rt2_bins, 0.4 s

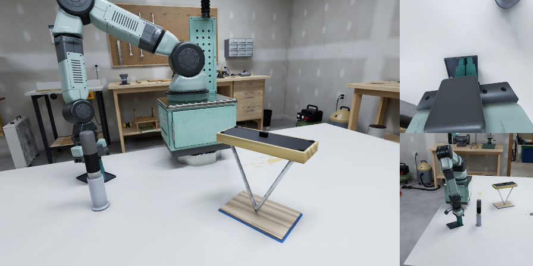R 77 -369 17, 13 12 -98, 69 -73 0, 6. Camera 816 -258 370, -91 30 -30, 33 94 -4

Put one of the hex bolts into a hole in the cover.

0 129 128 146 129 126 128 255
